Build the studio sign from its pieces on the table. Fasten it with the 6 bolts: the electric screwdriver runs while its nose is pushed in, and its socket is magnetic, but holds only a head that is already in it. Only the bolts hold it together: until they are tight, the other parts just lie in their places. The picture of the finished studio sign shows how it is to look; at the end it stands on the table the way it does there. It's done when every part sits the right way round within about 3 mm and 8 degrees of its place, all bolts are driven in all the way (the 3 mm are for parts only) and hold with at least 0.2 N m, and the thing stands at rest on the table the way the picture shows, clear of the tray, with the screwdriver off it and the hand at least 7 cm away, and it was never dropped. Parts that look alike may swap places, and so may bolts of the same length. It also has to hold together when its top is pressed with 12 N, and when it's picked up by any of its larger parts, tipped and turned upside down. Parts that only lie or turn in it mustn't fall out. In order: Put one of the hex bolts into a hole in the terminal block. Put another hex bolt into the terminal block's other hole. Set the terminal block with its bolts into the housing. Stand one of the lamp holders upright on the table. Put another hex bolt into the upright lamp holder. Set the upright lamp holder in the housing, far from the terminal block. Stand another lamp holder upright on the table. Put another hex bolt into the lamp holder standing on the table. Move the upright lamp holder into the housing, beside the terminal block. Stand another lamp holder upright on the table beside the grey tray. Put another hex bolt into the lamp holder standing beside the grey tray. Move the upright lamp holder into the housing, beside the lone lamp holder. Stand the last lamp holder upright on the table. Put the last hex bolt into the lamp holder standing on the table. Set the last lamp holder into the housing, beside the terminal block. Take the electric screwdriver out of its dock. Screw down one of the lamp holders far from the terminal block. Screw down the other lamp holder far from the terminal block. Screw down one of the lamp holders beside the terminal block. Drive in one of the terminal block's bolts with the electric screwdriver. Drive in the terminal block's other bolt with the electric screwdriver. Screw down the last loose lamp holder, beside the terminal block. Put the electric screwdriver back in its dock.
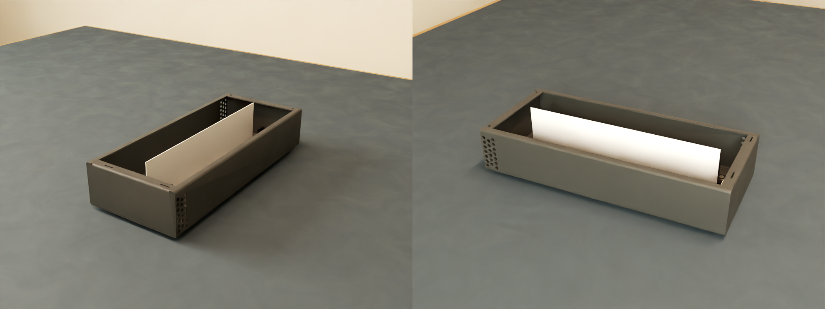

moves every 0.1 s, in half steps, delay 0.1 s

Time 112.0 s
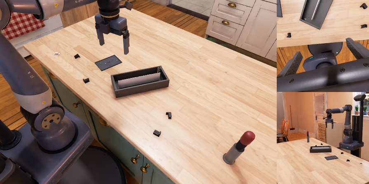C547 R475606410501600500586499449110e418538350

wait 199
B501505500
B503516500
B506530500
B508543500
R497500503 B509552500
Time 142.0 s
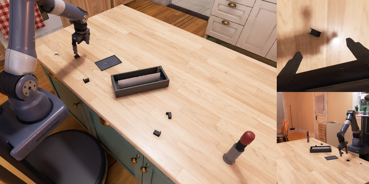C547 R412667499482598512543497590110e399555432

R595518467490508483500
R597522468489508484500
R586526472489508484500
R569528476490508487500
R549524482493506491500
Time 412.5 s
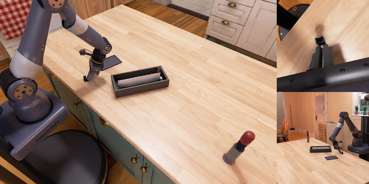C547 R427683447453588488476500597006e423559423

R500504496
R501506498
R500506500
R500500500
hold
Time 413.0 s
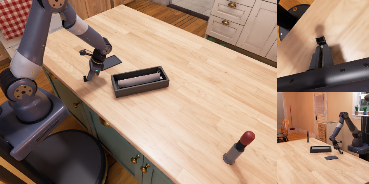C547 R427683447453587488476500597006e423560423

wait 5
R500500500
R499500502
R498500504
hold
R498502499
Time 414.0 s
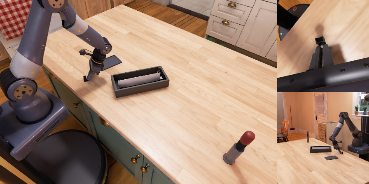C547 R427683447453588488476500597006e423560423

R496502498
hold
R497500497
hold
R500500496
R503500499
R504498500
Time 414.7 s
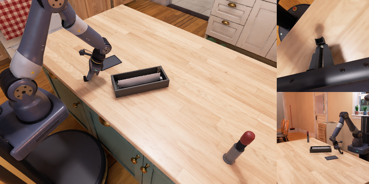C547 R426683447453588488476500597006e422559423

hold
R502500501
R499502502
R497500501
hold
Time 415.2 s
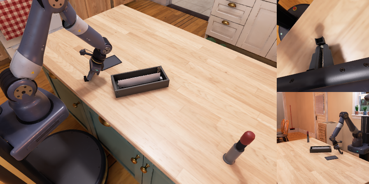C547 R427683447453587488476500597006e423560423

R497502497
hold
R499504497
R501504498
R500506500
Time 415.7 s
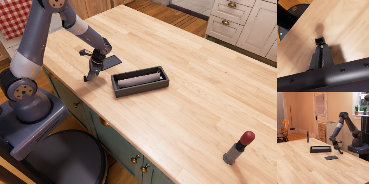C547 R427683447453588488476500597006e423560423

R500506500
R500500500
hold
hold
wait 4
R499500497500500500506
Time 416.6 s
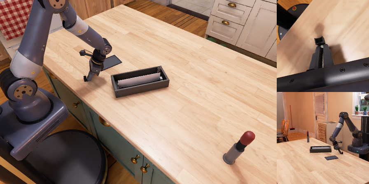C547 R427684447453588488476500597006e423560423

hold
hold
hold
R500498500
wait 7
R500496500
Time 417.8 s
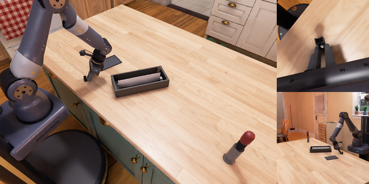C547 R427684447453588488476500597012e423560423

R503488499501500498500
R507478499500504496500
R507470499496510494500
R503466499492520488500
R498464499486530481514
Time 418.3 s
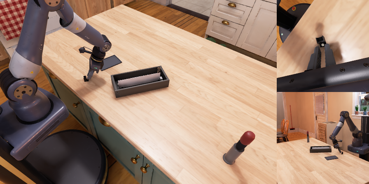C547 R428679447456589489482503598012e421557421

R494468498484540478500
R493474497483550473500
R492480494484556471500
R492488494485558474500
R493492497489562476500
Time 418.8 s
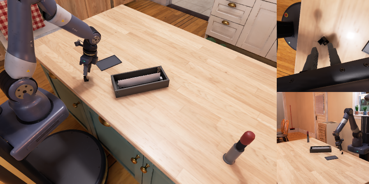C547 R426672447474596491528516595026e409549414

R492494499491564476500
R493496497493562477500
R490498498494564478500
R488500497498564480500
R491500496501560483500
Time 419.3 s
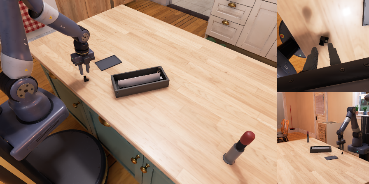C547 R424671446492600495579510561026e400544409

R493500497504552486500
R494500499504540491500
R496502498502528494500
R499500497502518496500
hold
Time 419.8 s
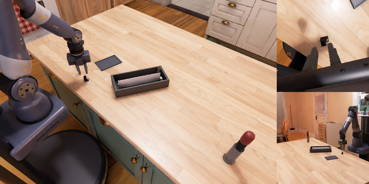C547 R422671446501600499597500526026e396543406

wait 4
R500500500
hold
hold
hold
R501500498500500500496
R502506501
R504514502
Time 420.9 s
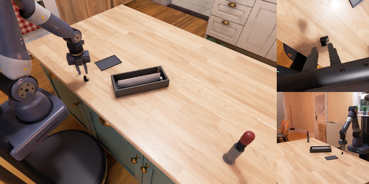C547 R422671446501600500597499525025e396542406

R503524503500502500500
R503534503
R502534501500502500500
R500528500
R500518500
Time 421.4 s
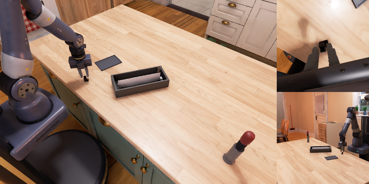C547 R423678447501600499597499523022e400545412

R501510498
hold
hold
R498498499500500500488
hold
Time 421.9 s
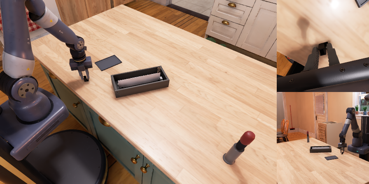C547 R423681447501600500597499523022e402547415

R500500500
hold
hold
hold
hold
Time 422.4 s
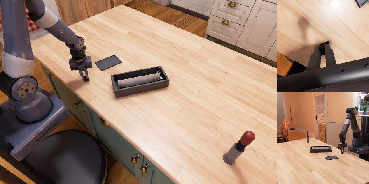C547 R423681447501600499597499523014e402547415

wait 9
R501498498
R501492498
R507480499
R515468500
R531458503
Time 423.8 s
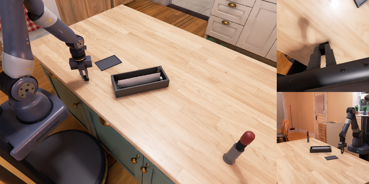C547 R424679447501600500597499523014e401546413

R550452506
R567452505
R584456502500498500500
R593462501
R596470505500498500500
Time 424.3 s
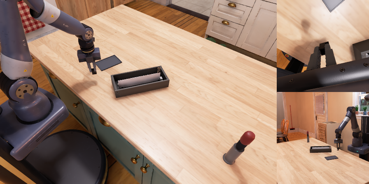C547 R439667448500600500597500524014e402544406

R600476506
R604480506
R604484506501498498500
R597486507
R596488509501498498500
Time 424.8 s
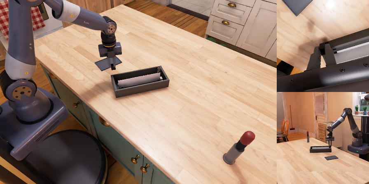C547 R466660449500600500597500525014e414549409

R598490506500498500500
R601496503500498500500
R598502501
R599504504501498498500
R598504506
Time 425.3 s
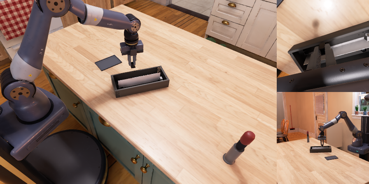C547 R493658451500600499596501527014e430559412

R595508507501498498500
R595514507
R583524504500498500500
R564532499
R539538500
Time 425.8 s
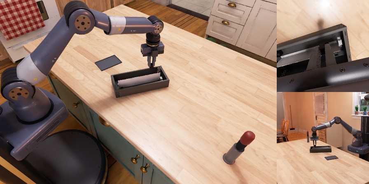C547 R519662453499600499596501528014e447578416

R519542502
R506542501
R501538498
R499530497
R498520499
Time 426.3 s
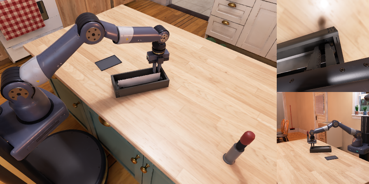C547 R525673453500600500596501528014e453588418

R498510499
hold
hold
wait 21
R500500500
R497504501
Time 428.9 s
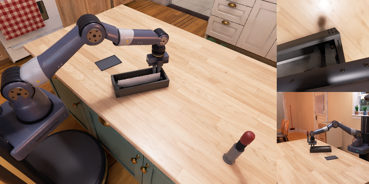C547 R525676453500600500596500528014e454589418

R497506503
R497504501
R498504499
R496506498
R496506498
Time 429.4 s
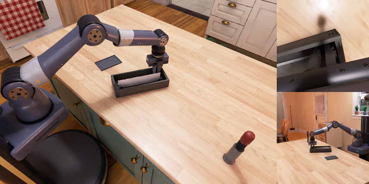C547 R525678454500600500596500528014e454590418

R496508498
R496510498
hold
R499512497
R500494500500500500500
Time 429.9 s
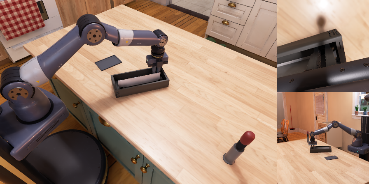C547 R524679453500600500596500528014e454590418

hold
R498494499
hold
hold
hold
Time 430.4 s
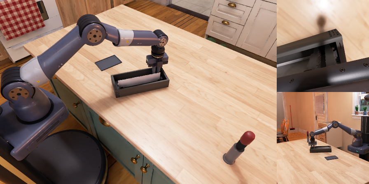C547 R524678453500600499596500528014e454590418

hold
R498500499
R496502500
hold
R496500498
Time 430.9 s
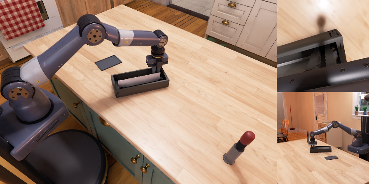C547 R524679454500600499596500528014e454590418

hold
R497500497
R499500497
hold
hold
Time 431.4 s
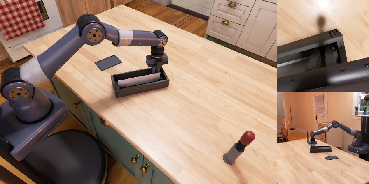C547 R524679453500600499596500529014e453589418

hold
hold
hold
hold
hold
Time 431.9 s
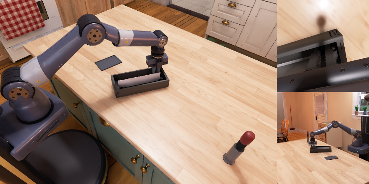C547 R524679453500600499596500528014e454589418

hold
R498498499500500500515
R498498499500500500506
R498498499
hold
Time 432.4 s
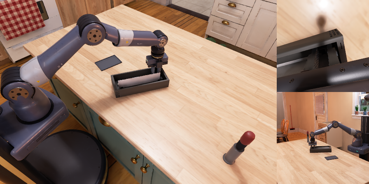C547 R524679453500600499596500528020e454589418

hold
hold
hold
hold
hold
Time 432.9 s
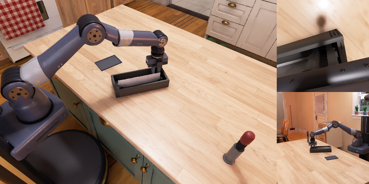C547 R524679453500600499596500528020e454589418

hold
hold
hold
hold
hold
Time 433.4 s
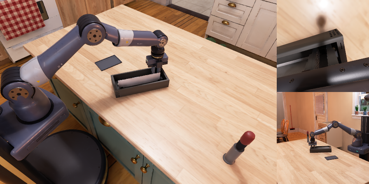C547 R524679453500600499596500528020e454589418

hold
hold
hold
hold
hold
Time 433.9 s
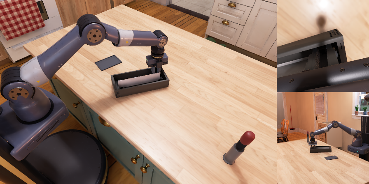C547 R524679453500600499596500528020e454589418

hold
hold
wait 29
R498494499
R499486497
R499474497
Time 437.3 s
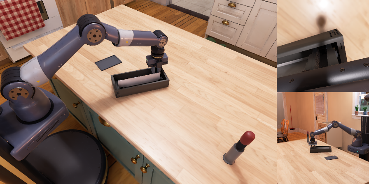C547 R524679453500600499596500528020e453589418

R501462498
R498446499
R496434498
R496434500
R497442503
